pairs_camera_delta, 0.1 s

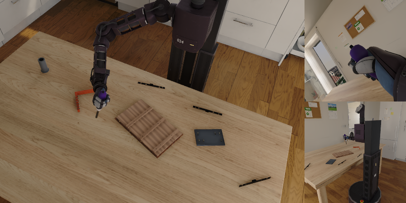R -190 17 1184, 72 59 -36, -62 31 -72, 0, tips 30 51 87, 16 29 65, 5 30 65, -7 24 61, -18 23 56. Base. Camera 1208, 6 -62 -79

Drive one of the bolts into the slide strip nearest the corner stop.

position x=+18 y=-3 z=+50 rotation rx=+1.9 ry=-15.8 rz=+3.5 thumb thumb_x=-2 thumb_y=+10 thumb_z=-6 index index_x=+0 index_y=+9 index_z=-23 middle middle_x=+0 middle_y=+7 middle_z=-23 ring ring_x=-1 ring_y=+9 ring_z=-23 little little_x=+0 little_y=+11 little_z=-20 | base forward=+0 left=+0 turn_left=+0.0
